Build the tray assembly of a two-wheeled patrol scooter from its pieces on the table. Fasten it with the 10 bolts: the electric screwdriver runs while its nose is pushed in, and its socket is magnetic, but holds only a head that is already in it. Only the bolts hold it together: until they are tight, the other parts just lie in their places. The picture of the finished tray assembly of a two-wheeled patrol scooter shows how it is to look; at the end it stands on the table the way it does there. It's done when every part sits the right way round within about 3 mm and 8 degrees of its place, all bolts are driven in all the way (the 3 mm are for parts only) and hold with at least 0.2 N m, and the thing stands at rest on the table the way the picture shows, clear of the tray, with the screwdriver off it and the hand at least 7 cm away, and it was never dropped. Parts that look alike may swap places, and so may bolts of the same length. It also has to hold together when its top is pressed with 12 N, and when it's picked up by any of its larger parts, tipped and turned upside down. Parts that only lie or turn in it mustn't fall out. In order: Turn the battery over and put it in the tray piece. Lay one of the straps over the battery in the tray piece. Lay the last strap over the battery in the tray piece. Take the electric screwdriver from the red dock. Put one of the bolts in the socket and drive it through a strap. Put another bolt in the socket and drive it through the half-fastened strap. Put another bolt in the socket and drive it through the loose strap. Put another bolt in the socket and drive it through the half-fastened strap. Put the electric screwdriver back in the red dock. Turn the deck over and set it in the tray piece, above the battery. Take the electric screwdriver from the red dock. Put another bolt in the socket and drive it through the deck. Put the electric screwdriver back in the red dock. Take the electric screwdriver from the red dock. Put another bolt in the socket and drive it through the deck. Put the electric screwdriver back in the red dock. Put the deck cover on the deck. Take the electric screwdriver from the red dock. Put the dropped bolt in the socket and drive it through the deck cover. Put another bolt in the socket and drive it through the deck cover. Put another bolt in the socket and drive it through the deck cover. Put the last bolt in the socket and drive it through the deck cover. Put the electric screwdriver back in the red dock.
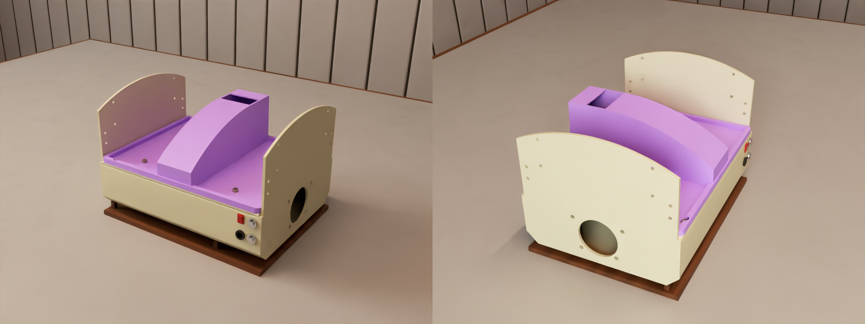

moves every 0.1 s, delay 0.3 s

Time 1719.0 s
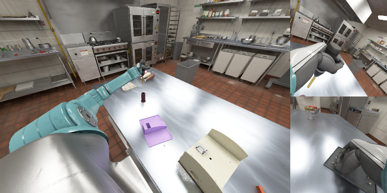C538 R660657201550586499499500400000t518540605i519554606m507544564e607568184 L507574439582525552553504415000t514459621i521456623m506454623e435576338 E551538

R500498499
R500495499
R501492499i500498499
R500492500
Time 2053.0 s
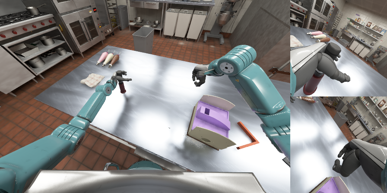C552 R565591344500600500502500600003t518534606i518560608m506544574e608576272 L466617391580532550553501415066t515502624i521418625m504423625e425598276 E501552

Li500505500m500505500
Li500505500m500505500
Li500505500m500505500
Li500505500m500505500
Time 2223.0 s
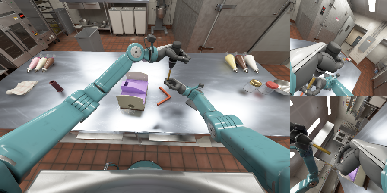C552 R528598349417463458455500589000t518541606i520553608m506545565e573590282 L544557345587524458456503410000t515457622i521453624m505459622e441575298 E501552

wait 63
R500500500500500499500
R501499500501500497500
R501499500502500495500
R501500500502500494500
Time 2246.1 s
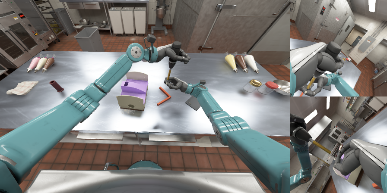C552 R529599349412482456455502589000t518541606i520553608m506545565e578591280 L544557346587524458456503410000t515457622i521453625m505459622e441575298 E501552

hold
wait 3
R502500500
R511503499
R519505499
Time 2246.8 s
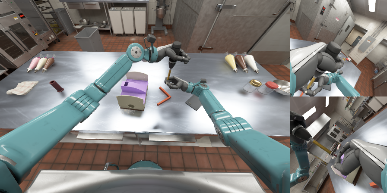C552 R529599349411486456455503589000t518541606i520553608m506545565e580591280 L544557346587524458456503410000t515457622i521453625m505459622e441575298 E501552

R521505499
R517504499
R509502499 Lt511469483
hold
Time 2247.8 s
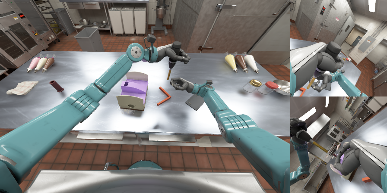C552 R538601349411486456455503589000t518541606i520553608m506545565e582588281 L544557346587524458456503410000t515457622i521453625m505459622e441575298 E501552

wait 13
R500499500
R503492500502503496500
R509484501504506492500
R525485502505509487500
R541493505506512483500
R547499506506513482500e537491480
R546502505505514482500
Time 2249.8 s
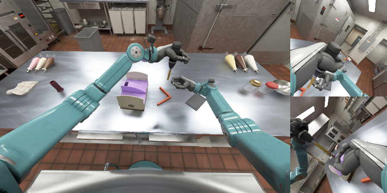C552 R539598349409493459459503591000t518541606i520553608m506545565e586590277 L544557346587524458456503410000t515457622i521453625m505459622e441575298 E501552

R544508504504514481500
R541513504503513480500
R537523503501513480500
R532533502499513480500
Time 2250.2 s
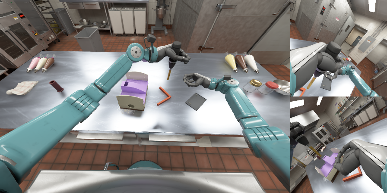C552 R557598352405520477478504597000t518541606i520553608m506545565e601587268 L544557346587524458456503410000t515457622i521453625m505459622e441575298 E501552

R528538501499513479500
R527539502499513479500
R528540501499513480500
R530540501498514480500
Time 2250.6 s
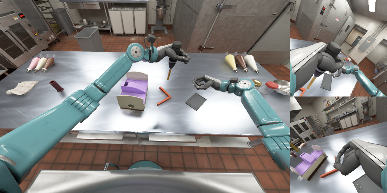C552 R574609354412548496498506600000t518541606i520553608m506545565e610584260 L544557346587524458456503410000t515457622i521453625m505459622e441575298 E501552

R528538501498513480500
R525536502499512481500
R519529502499510484500
R512520502499507489500
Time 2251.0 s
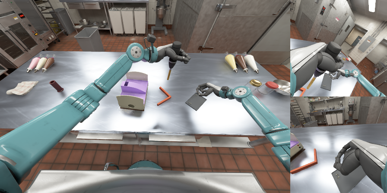C552 R587627355431572510520505598000t518541606i520553608m506545565e613584255 L544557346587524458456503410000t515457622i521453625m505459622e441575298 E501552

R506511501500504494500
hold
hold
hold
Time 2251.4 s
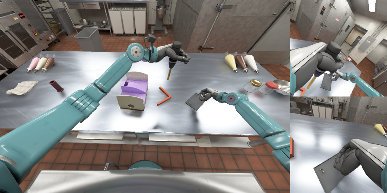C552 R596640356451586517534501594000t518541606i520553608m506545565e613585254 L544557346587524458456503410000t515457622i521453625m505459622e441575298 E501552

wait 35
R501501500
R501506500
R501512500
R500516500
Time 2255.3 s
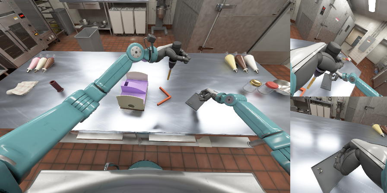C552 R597641356453586518536500593000t518541606i520553608m506545565e613585254 L544557346587524458456503410000t515457622i521453624m505459622e441575298 E501552

R500517500
R500515499500501499500
R500513499
R500508499
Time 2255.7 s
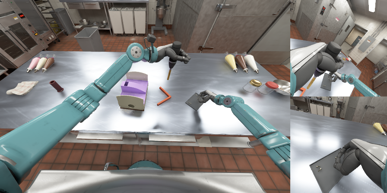C552 R597646356453586518535500593000t518541606i520553608m506545565e611586255 L544557346587524458456503410000t515457622i521453624m505459622e441575298 E501552

R500503499
hold
hold
hold
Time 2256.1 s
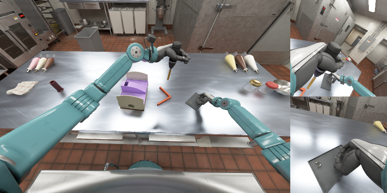C552 R597651356454587518536500593000t518541606i520553607m506545565e609588255 L544557346587524458456503410000t515457622i521453624m505459622e441575298 E501552

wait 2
R500501500
R499503500
R499504500
R499505500
R500505500
R500500500t501503499
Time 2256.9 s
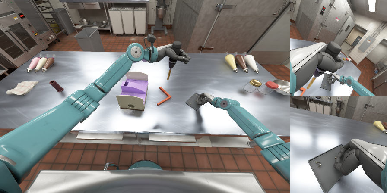C552 R597651356454587518536500593000t518541606i520553607m506545565e609589255 L544557346587524458456503410000t515457622i521453624m505459622e441575298 E501552

hold
hold
hold
hold
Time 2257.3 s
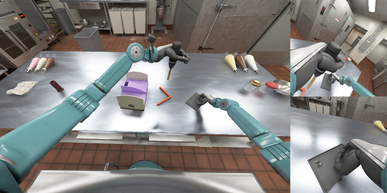C552 R597652356454587518536500593000t519541606i520553607m506545565e608589256 L544557346587524458456503410000t515457622i521453624m505459622e441575298 E501552

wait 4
Rt500501499i500499499
Rt500499500i500501500
hold
Rt500498500i500502500
Rt500497500i500503500
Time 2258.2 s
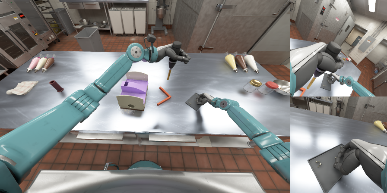C552 R597652356454587518536500593000t519541606i520553608m506545565e608589256 L544557346587524458456503410000t515457622i521453624m505459622e441575298 E501552

Rt500494501i500505500
Rt499493501i499505500m500499505
Rt499493501m500500506
Rt498494500m500500506
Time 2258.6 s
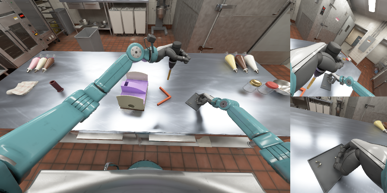C552 R597652356454587518536500593000t519539606i520555607m506545565e608589256 L544557346587524458456503410000t515457622i521453624m505459622e441575298 E501552

Rm500500505
hold
hold
Rt499499501m500500501
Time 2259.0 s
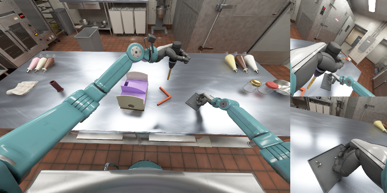C552 R597652356454587518536500593005t518532606i519560607m506544570e608589256 L544557346587524458456503410000t515457622i521453624m505459622e441575298 E501552

Rt499500501
hold
Rt498501500i499500500
hold
Rt499501500
Rt499501500
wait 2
R500495500
R500487500
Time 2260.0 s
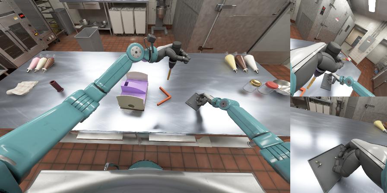C552 R597652356454587518536500593005t517532606i518560607m506544574e608589256 L544557346587524458456503410000t515457622i521453624m505459622e441575298 E501552

R499478500t501501500
R499473499
R500476499
R501481499
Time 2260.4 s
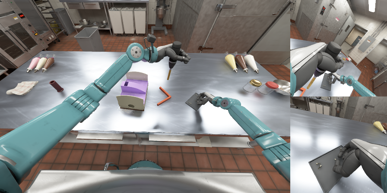C552 R597648356454587518536500593004t516533606i518560608m506544574e609588255 L544557345587524458456503410000t515457622i521453624m505459622e441575298 E501552

R500489499
hold
hold
hold
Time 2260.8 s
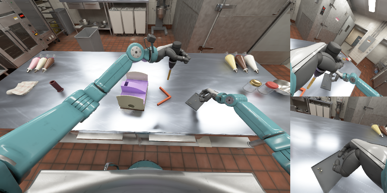C552 R597639356454587518536500593004t517533606i518560608m506544574e613585253 L544557346587524458456503410000t515457622i521453624m505459622e441575298 E501552

hold
hold
hold
hold
hold
hold
hold
hold
hold
Lt511468482
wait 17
E496500
E477497
E446493
E414488
E393486
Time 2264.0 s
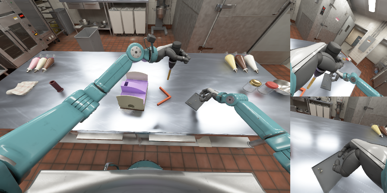C552 R596639356454587518536500593004t517533606i518560608m506544574e613585253 L543557346587524458456503410000t515457622i521453624m505459622e441575298 E500552

E391485
E408488
E441492
hold
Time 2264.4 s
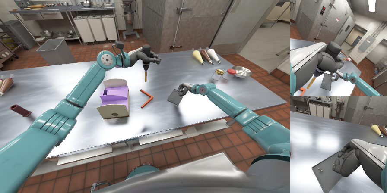C549 R554640379451587503506500600004t517533606i518560608m506544574e602585286 L506558353596524487485503401000t515457622i521453624m505459622e424575277 E483550

hold
hold
hold
hold
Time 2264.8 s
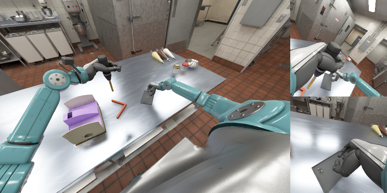C547 R505640389452587488474500597004t517533606i518560608m506544574e579586316 L468559349595524517517503402000t515457622i521453624m505459622e413576251 E464547

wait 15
R504500502i500499500
R513500505499499500500t501503499i501497499m500500499
R517504506t501507497i501494497m500500497
R512512504t500500501i500500501m500500501
R505515501
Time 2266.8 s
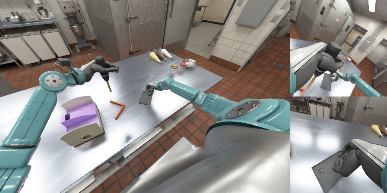C547 R503640389452587487473500596004t517533606i518560608m506544574e578586316 L466559349595524519518503402000t515457622i521453624m505459622e413576250 E464547

R501509499i499503502
hold
hold
hold
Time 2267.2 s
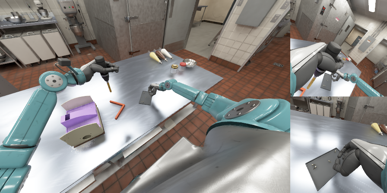C547 R508644391452587486472501596000t518536606i518558608m507544574e578586316 L466559349595524519518503402000t515457622i521453624m505459622e413576250 E464547

hold
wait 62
R494503499500502500500
R486507497500504501500
R483510496500504500500
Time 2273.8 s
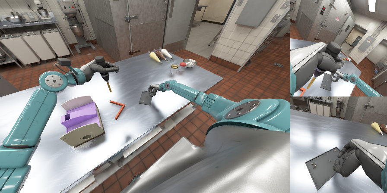C547 R508645390452587486472501596002t518534607i518559608m507544575e578586316 L466559349595524519518503402000t515457622i521453624m505459622e413576250 E464547

R487511496500503500500
R492512497
R497513499501501500500
R500509500
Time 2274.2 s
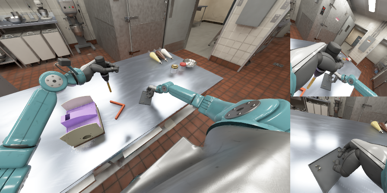C547 R503648389451587488477501597002t518534607i518559608m507544575e575589316 L466559349595524519518503402000t515457622i521453624m505459622e413576250 E464547

hold
R500501500
hold
hold
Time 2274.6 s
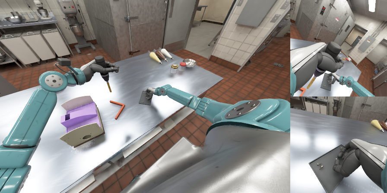C547 R502653389451587489478500598002t518534607i518559608m507544575e572591315 L466559349595524519518503402000t515457622i521453624m505459622e413576250 E464547

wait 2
R500500500
R500502500
R500503500
R500503501
R501503501
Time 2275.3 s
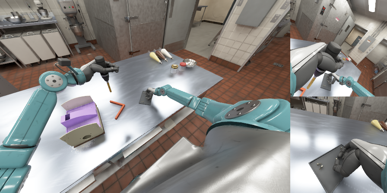C547 R502653389451587489478500598002t518534607i518559608m507544575e572591315 L466559349595524519518503402000t515457622i521453624m505459622e413576250 E464547

R500500499
R500500499
hold
hold
